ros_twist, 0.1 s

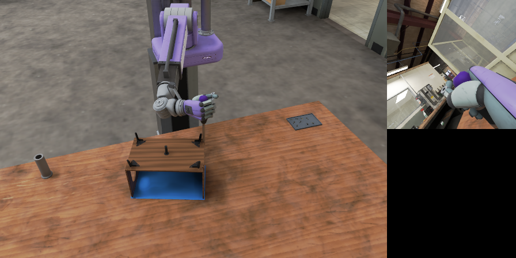R 655 -10 356, 2 99 11, 96 -5 27, 0, tips 36 65 102, 19 31 73, 6 29 74, -8 26 70, -20 27 70. Base. Camera 1567 -364 1031, -74 20 -64, 29 96 -3

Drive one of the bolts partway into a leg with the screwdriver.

twist: {linear: {x: 0.004, y: 0.005, z: -0.009}, angular: {x: 0.00, y: 0.00, z: 0.00}}
gripper: {position: 0.000}
thumb: {thumb_x: 0.017, thumb_y: -0.008, thumb_z: -0.002}
index: {index_x: 0.000, index_y: 0.000, index_z: 0.000}
middle: {middle_x: 0.000, middle_y: 0.000, middle_z: 0.000}
ring: {ring_x: 0.000, ring_y: 0.000, ring_z: 0.000}
little: {little_x: 0.000, little_y: 0.000, little_z: 0.000}
cmd_vel: {linear: {x: 0.000, y: 0.000}, angular: {z: 0.00}}
